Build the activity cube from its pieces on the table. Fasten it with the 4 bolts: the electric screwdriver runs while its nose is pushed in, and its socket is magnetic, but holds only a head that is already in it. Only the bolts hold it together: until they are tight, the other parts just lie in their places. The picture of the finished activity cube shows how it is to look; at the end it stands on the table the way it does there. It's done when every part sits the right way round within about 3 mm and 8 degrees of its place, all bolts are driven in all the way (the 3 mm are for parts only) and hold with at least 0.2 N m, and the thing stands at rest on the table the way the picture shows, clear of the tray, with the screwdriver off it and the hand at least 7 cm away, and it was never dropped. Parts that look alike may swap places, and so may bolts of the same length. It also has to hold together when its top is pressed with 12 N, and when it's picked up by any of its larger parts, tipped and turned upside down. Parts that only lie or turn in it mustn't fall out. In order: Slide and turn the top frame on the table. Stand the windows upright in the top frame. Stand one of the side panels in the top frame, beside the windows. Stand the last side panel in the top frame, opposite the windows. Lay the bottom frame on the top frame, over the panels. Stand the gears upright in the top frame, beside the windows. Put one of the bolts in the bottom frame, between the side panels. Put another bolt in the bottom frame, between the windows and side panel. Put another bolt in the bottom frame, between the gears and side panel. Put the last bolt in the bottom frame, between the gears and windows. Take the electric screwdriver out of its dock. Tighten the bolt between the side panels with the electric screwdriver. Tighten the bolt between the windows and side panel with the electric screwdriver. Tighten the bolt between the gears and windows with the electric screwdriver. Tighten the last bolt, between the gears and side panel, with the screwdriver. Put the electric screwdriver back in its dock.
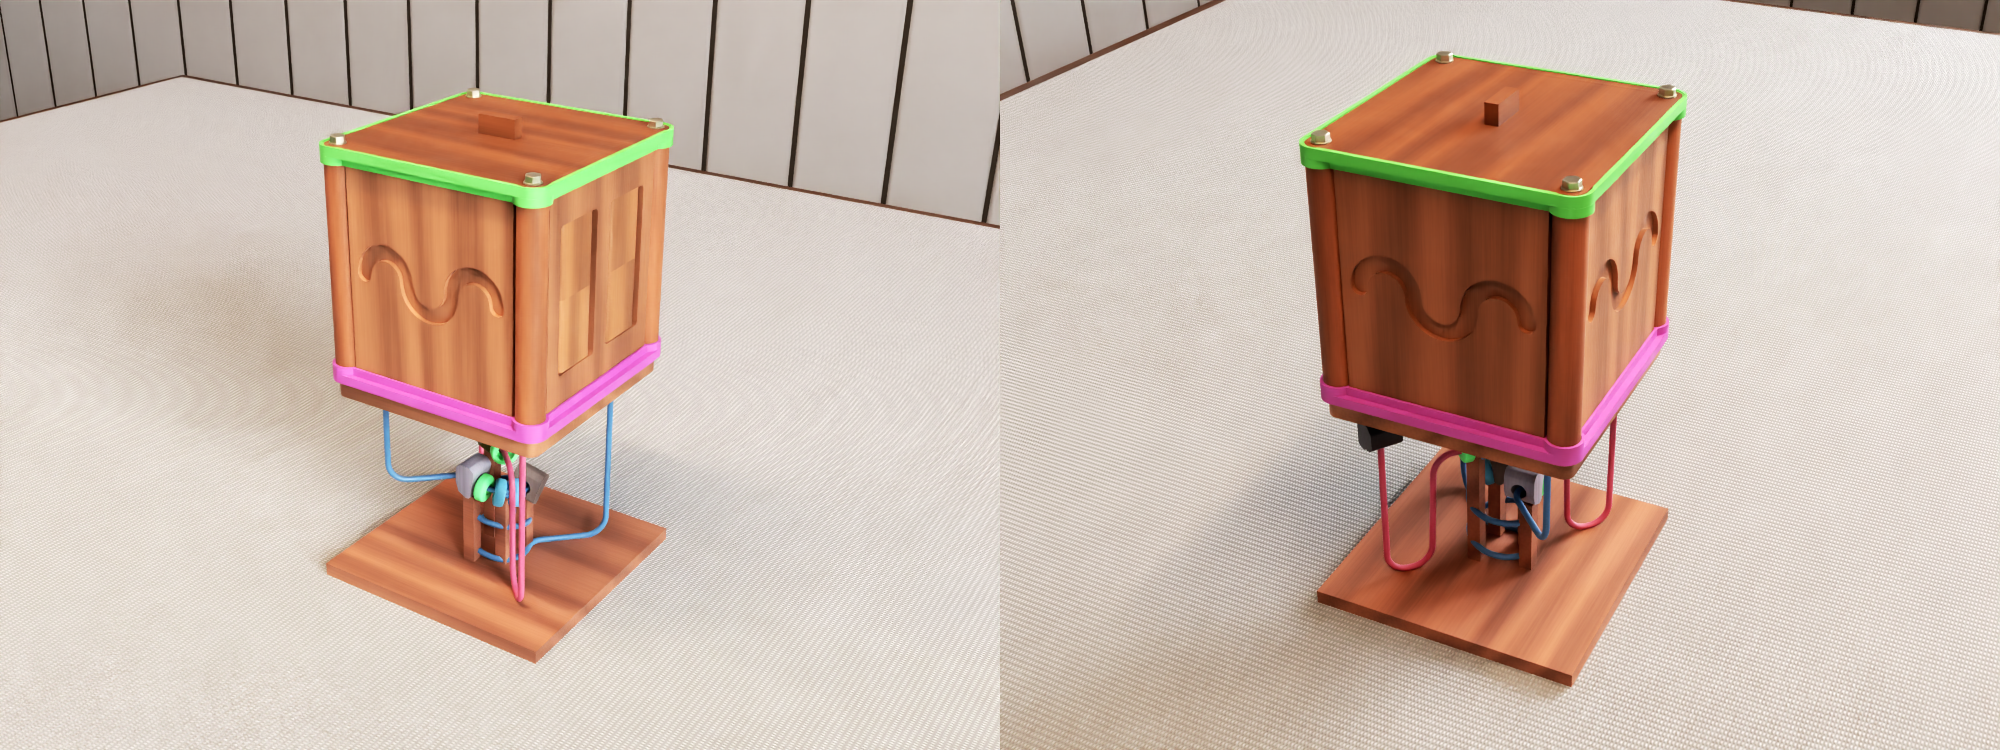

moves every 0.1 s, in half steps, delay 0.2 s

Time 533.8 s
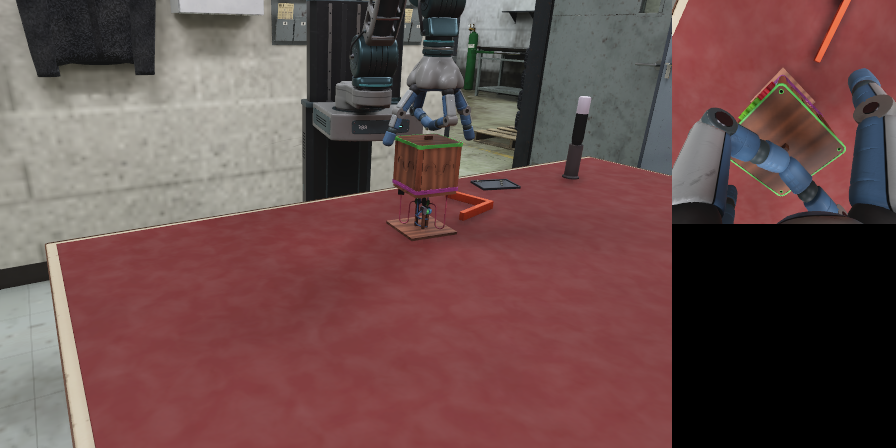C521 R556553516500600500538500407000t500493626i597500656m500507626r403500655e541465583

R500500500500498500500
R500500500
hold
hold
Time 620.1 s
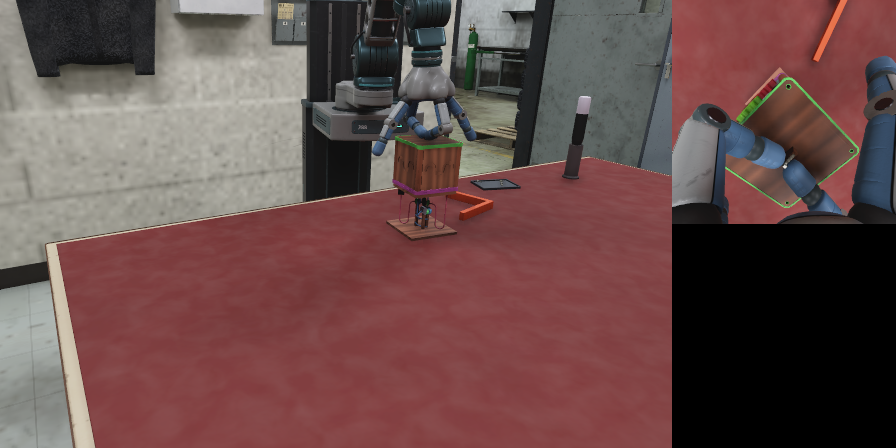C521 R554557515507600501538498408005t500488627i611500648m500512627r389500648e539466581

hold
Rm500499500
hold
hold
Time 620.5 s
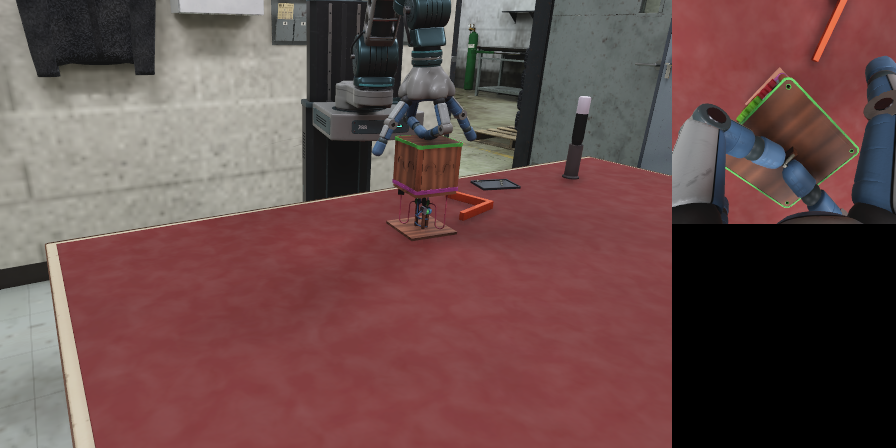C521 R554557515507600501538498408005t500488627i611500648m500512626r389500648e539466581

hold
Rt500501500
hold
Rt500501499
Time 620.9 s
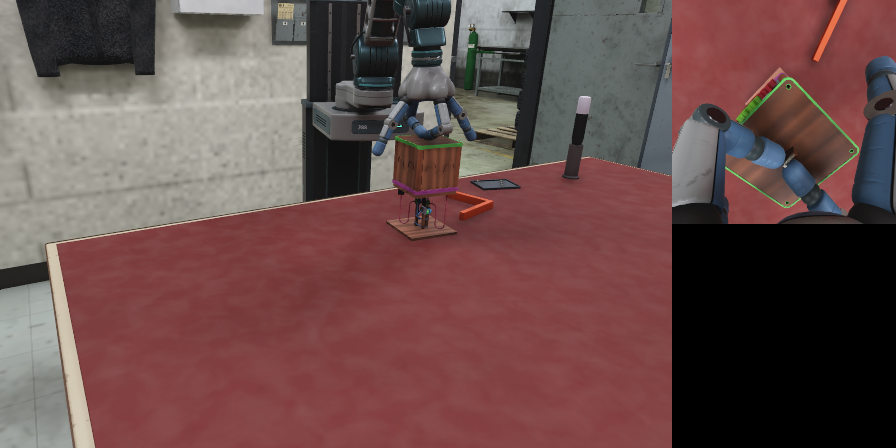C521 R554557515507600501538498408004t500488627i611500648m500511627r389500648e539466581

hold
hold
Rt500501500
hold
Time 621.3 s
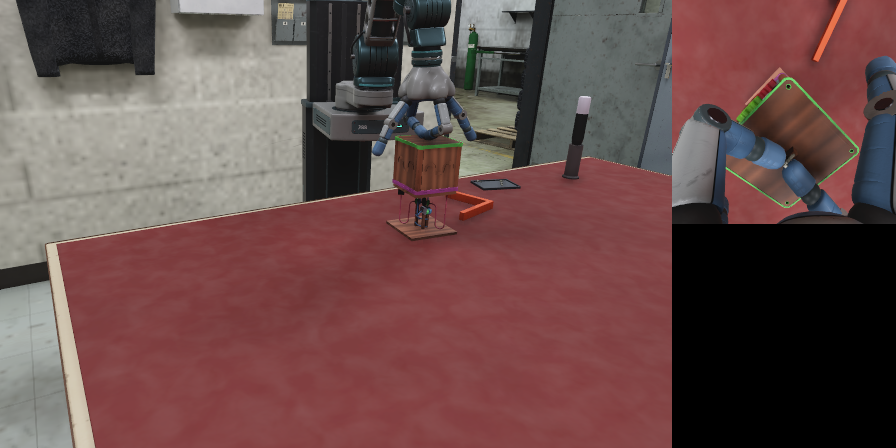C521 R554557515507600501538498408004t500489626i611500648m500511627r389500648e539466581

Rm500499499
hold
hold
hold
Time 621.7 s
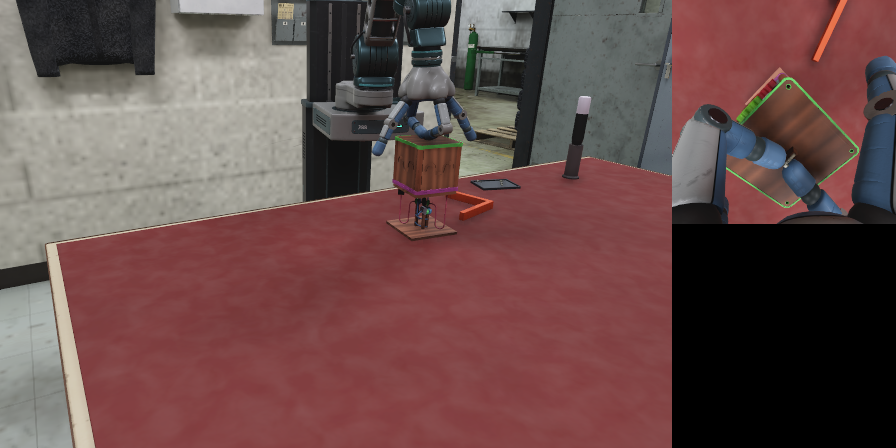C521 R554557515507600501538498408004t500489627i611500648m500511627r389500648e539466581

hold
hold
hold
hold
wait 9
